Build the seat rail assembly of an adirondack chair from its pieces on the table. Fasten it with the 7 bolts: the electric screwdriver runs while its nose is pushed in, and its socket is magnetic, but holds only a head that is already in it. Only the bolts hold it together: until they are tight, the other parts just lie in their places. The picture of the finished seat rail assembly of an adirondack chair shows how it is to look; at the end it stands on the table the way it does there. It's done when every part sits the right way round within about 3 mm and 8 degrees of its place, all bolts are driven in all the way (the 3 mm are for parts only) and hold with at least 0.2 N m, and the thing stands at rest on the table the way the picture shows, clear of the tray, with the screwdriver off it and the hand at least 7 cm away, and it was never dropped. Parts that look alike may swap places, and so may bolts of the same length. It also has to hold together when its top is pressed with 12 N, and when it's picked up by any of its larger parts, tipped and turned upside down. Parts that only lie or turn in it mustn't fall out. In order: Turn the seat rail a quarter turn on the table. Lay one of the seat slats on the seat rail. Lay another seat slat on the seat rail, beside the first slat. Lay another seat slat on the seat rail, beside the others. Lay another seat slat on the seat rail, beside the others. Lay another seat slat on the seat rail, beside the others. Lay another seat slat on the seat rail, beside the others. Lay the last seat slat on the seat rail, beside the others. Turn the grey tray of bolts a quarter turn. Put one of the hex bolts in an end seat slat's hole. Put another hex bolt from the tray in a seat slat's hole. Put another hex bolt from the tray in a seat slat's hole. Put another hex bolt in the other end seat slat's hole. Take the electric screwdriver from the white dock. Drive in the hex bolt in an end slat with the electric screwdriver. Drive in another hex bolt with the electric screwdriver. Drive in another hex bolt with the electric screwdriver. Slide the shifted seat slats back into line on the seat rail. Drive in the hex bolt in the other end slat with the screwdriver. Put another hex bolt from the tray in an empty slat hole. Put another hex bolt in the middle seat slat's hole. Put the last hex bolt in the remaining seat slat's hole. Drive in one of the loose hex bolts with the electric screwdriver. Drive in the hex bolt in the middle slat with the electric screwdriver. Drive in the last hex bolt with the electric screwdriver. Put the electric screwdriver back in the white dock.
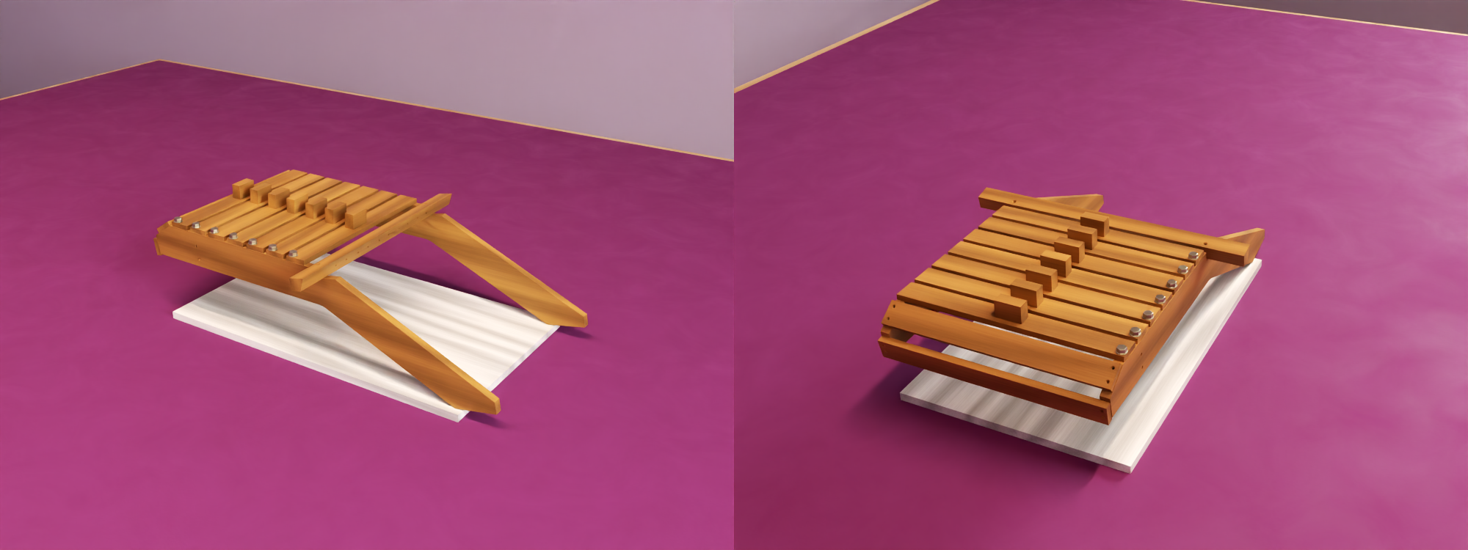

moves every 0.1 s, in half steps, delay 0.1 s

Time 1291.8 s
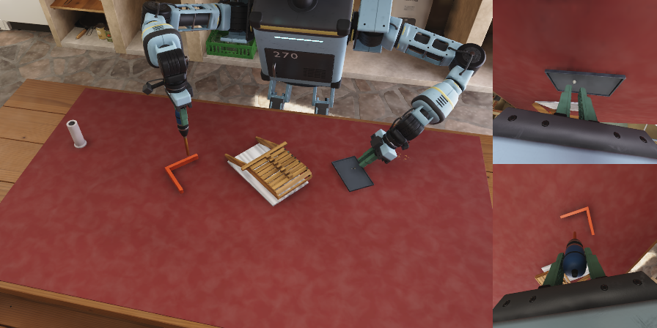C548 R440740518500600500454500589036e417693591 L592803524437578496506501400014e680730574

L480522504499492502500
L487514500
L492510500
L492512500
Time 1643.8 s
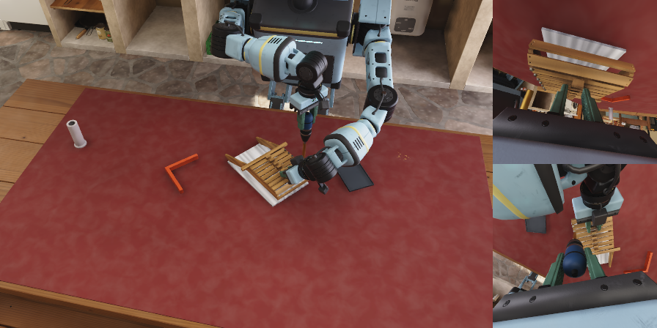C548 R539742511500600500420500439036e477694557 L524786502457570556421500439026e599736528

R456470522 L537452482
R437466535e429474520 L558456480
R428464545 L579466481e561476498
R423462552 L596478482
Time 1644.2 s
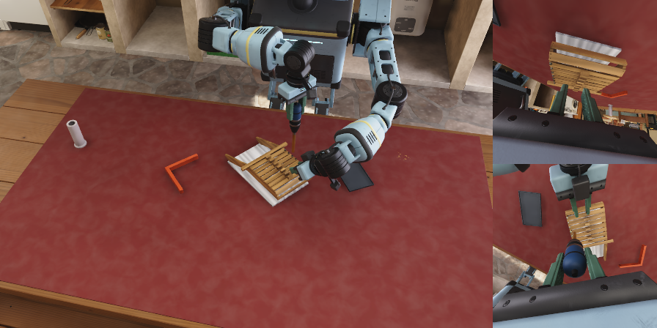C548 R528735517500600500420500439036e468689560 L534777498457571556421500439026e605732527

R420464555 L600482483500500500500
R421466551 L598490487
R425466546e428484543 L598492488
R433470540 L585496489
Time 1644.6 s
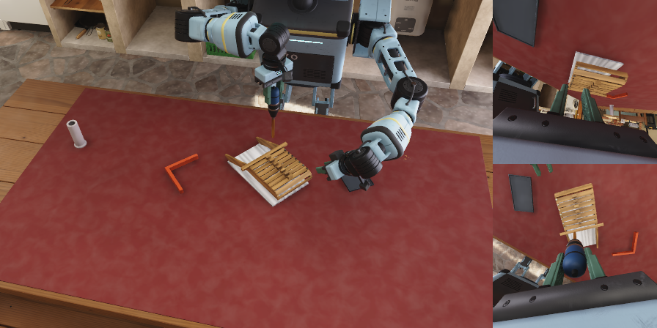C548 R512728528500600499420500439036e449686568 L555774494456571556421499439026e620729528

R441476534 L571496486
R454482526 L553498491
R467486517 L541498496
R482492509 L525500499
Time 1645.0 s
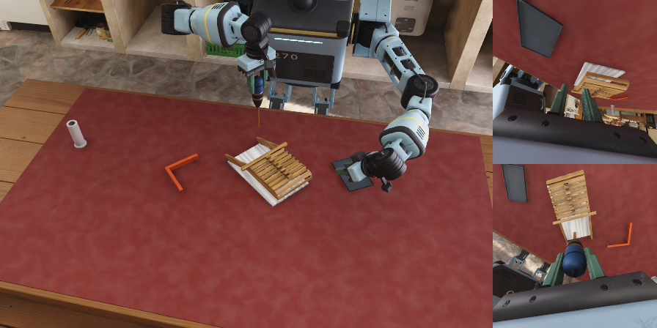C548 R500724535500600500420500439036e437684575 L569773492456571556421499439026e628728530

R494496505
hold
hold
hold
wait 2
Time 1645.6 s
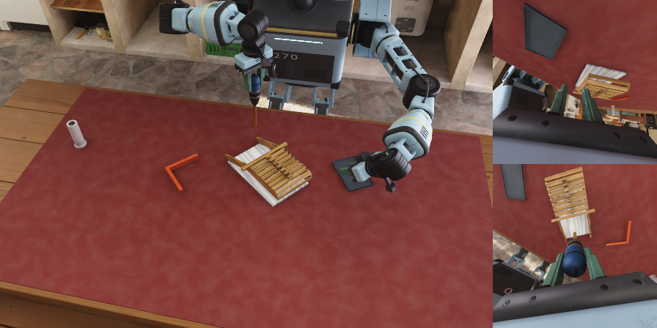C548 R499723536500600500421500439036e435684577 L571773492457571556421499439026e630728530

B499497500
B498492500
B496486500
B495480500
B493476500
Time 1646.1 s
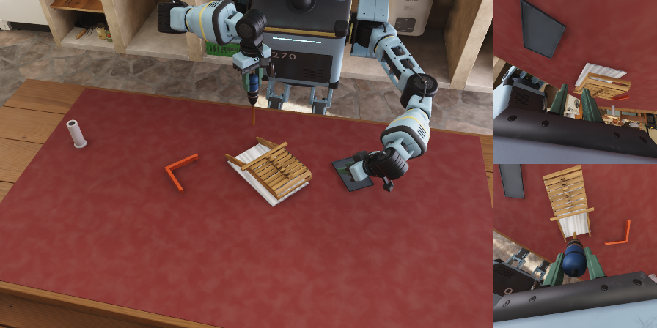C548 R496723537500600500421500439036e433684578 L569774493456570556421499439026e627728532

B492472500
B491469500
B491466500
B491465500
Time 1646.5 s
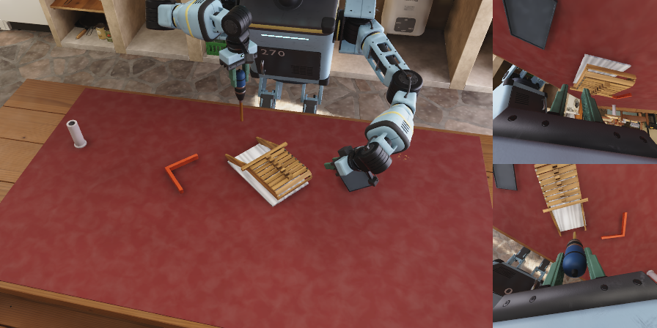C548 R485723543500600500420500439036e422684584 L558773499456571556421499439026e616728538

B490464501
B490464501
B490464500
B491466500
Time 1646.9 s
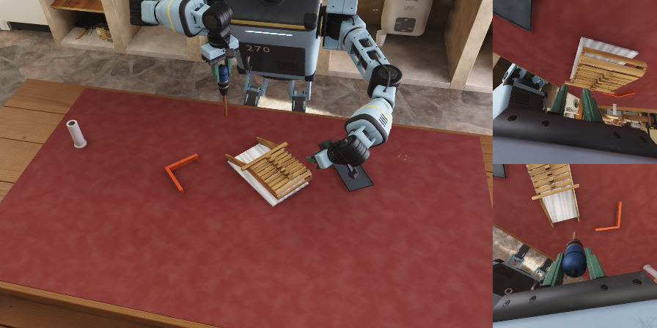C548 R471723550500600500421500439036e408684591 L544773506456571556421499439026e602728545

B492469500
B492472500
B493476500
B495481500
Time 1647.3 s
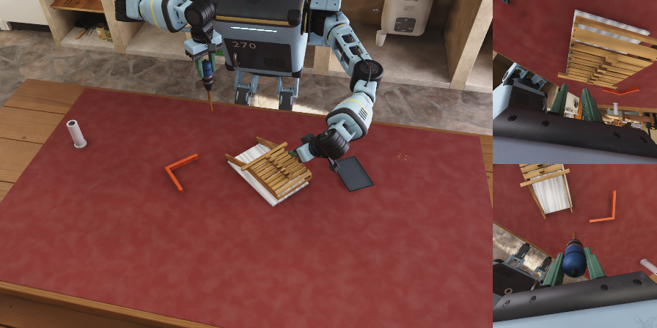C548 R458723557500600500421500439036e395684598 L531773513457571556421500439026e589728552

B496486500
B497491500
hold
hold
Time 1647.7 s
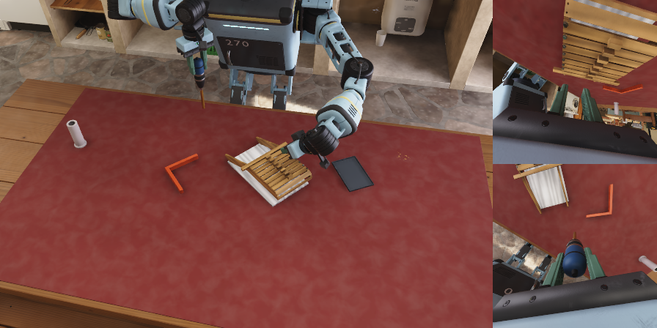C548 R452723560500600500421500439036e389684601 L525773516457571556421500439026e583728555

hold
hold
hold
hold
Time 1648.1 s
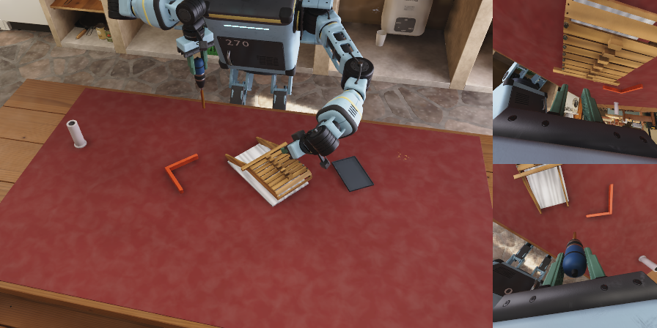C548 R452723560500600500421500439036e389684601 L525773516456571556421499439026e583728555

hold
hold
hold
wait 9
R494498500500504500500 L506496506
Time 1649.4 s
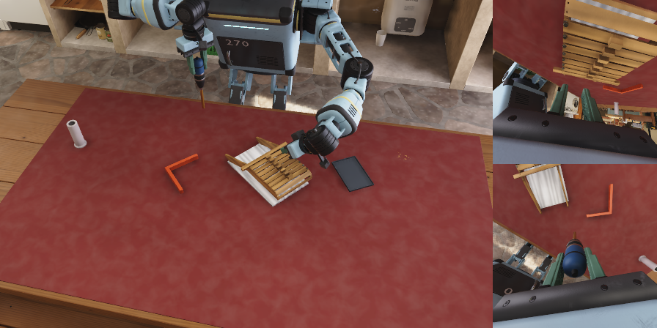C548 R452723560500600500421500439036e389684601 L525773516456571556421499439026e583728555

R481500500500514500500 L517486518
R466500502500526500500 L534474533
R453500502500538500500 L547462550
R445500502500546500500 L558454562
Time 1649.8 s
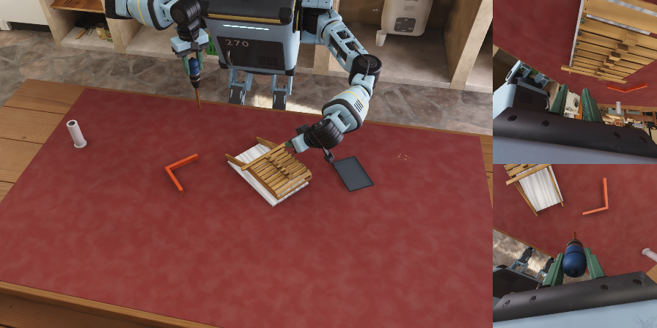C548 R447724560500600500413500451036e386685603 L530770522457571556421500439026e590727557

R443500501500552500500e467500534 L563450568
R441502501500556500500 L558452564
R444502499500558500500 L549458557e561480546
R446502500500560500500 L539466543
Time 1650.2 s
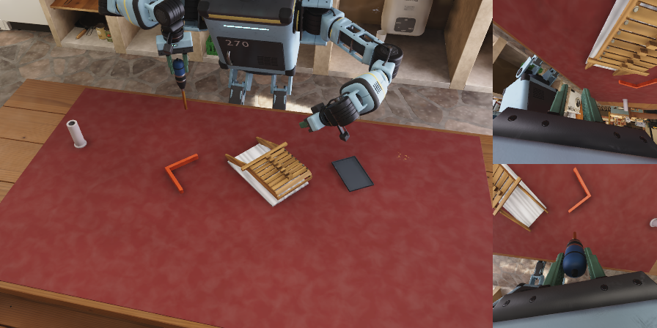C548 R434725561500600500401500489036e379686610 L542760535456571556421499439026e609724568

R447502502500560500500 L528476530
R449506503502560501500 L517488518
R451504502500560500500e481500528 L506494508
R454504500500560500500 L501498503
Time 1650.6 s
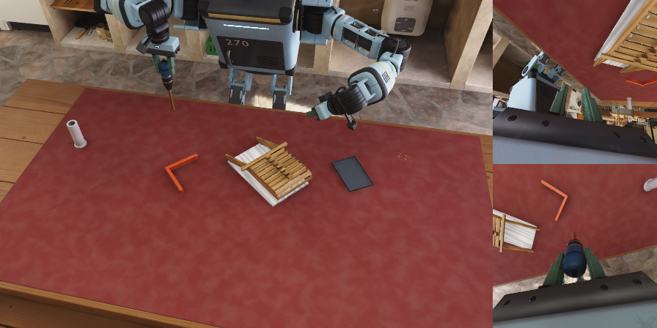C548 R423726561500600500406500534036e373687616 L548755541457571556421500439026e616721574

R458502502500562500500
R457502503500562500500
R455502505500562500500e483498526
R457502503500562500500
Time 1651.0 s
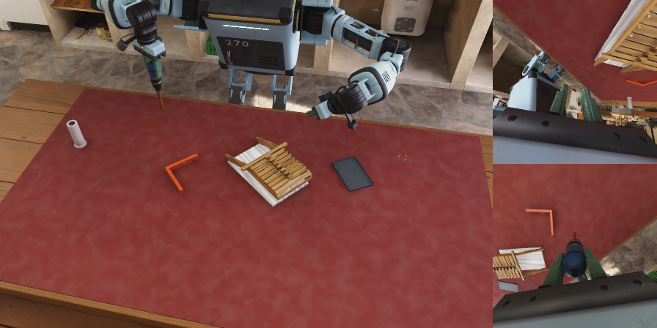C548 R413727561500600500431500572036e369688622 L548755541457571556421500439026e616721574

R460500502499562502500
R460502500500562500500
R460500500500562500500
R460500502500562500500e492498519
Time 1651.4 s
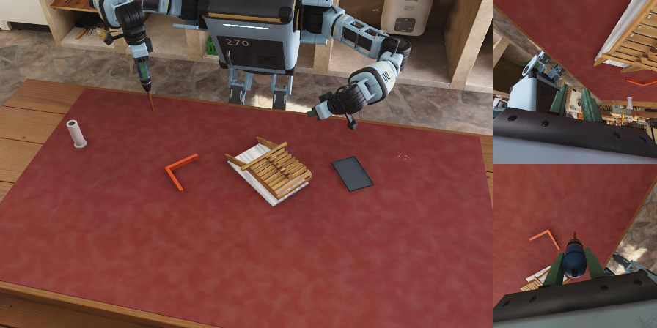C548 R404727562500600500472500596036e366688626 L548755541457570556421500439026e616721574

R460500502500562500500
R461500503500562500500
R460502502500564500500
R458502502500564500500e495500517
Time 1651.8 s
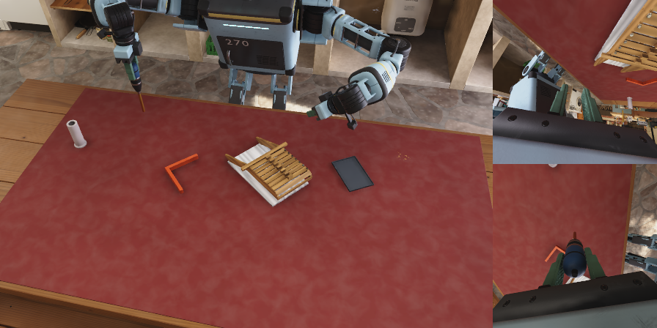C548 R396728562500600500518500598036e364689630 L548755541457571556421500439026e616721574

R457502503500562500500
R459502504499562502500
R461500503499564502500
R461502503500564500500
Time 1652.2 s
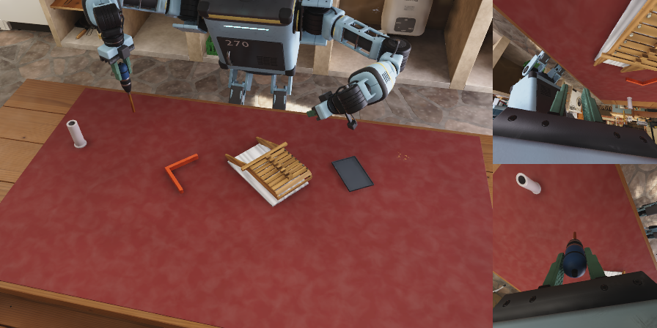C548 R386729563500600500562500579036e362689634 L548755541457571556421500439026e616722574

R460500500500562500500e496498511
R460500500500562500500
R460498500500562500500e492514506
R460500500500562500500
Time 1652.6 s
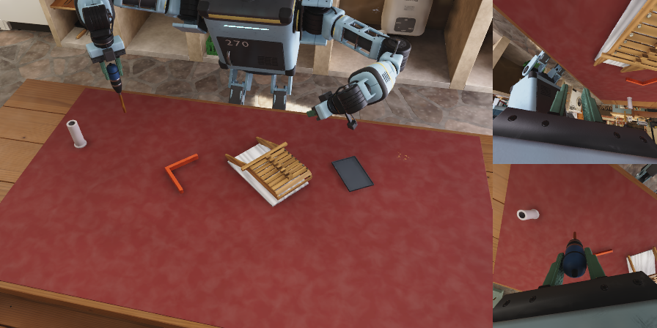C548 R378729563500600500591500542036e361690637 L548755541457571556421500439026e616721574

R458502500500564500500
R458502502500562500500
R457502503500562500500
R457502503500562500500
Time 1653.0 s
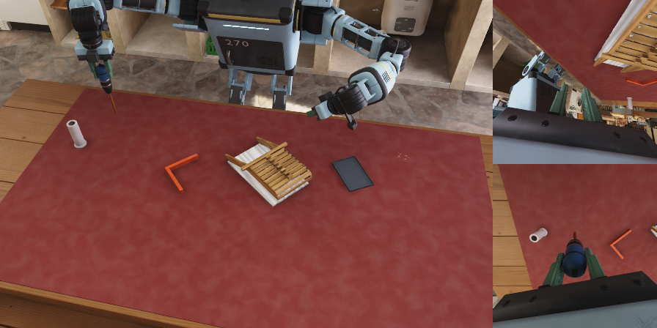C548 R369730563500600500600500496036e360693638 L548755541457571556421500439026e616721574

R455500503500562500500e500496506
R455500503499562502500
R455500503499562502500
R453502504500560500500
